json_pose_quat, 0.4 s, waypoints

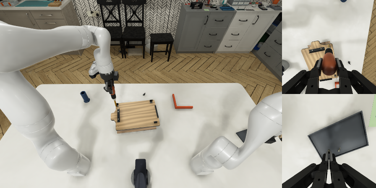R 191 -684 805, 0 0 -100, -13 -99 0, 2. L 414 166 1027, 1 -1 -100, 100 -8 1, 34. Camera -84 -1 1581, 63 -1 -77, -1 -100 0
{"right": {"position": [0.191, -0.684, 0.805], "rotation": [0.002, -0.998, 0.067, -0.001], "gripper": 0.002}, "left": {"position": [0.414, 0.166, 1.027], "rotation": [0.006, 0.737, 0.676, 0.002], "gripper": 0.034}}

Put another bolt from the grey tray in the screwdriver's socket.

{"right": {"gripper": 0.000}, "left": {"position": [0.414, 0.167, 1.030], "rotation": [0.007, 0.737, 0.676, 0.002], "gripper": 0.000}}
